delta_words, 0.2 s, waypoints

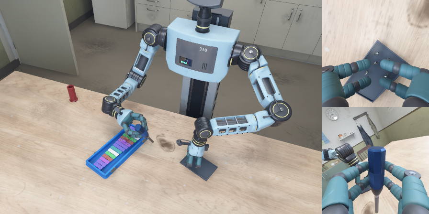R -58 807 745, 73 4 -68, -61 47 -63, 21, tips 19 -17 128, 19 20 131, -19 21 131, -19 -17 129. L 169 958 701, -11 99 0, 8 1 100, 14, tips 18 15 109, 19 -15 109, -19 -15 109, -19 15 109. Base. Camera 987, 2 67 74, 100 -3 0

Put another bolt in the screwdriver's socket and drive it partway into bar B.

R left 22 up 11 away 57 tipnear 12 ccw 5 tipleft 9 close 15t500522490i500462477m500462477r500534479 L right 20 down 6 near 10 tipnear 1 cw 14 tipright 9 open 1i500499500m500500500r500500500 B500500500
